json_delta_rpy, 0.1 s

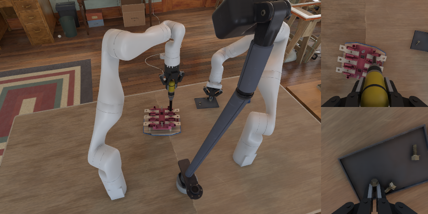R 517 -357 28, 0 0 -100, 51 86 0, 5. L 429 -44 267, 1 0 -100, 0 -100 0, 35. Camera -408 223 989, 68 -17 -71, -25 -97 -1

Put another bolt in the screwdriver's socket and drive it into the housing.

{"right": {"grip": 0.05}, "left": {"position": {"x": 0.0, "y": 0.0, "z": -0.5}, "grip": 0.00}}
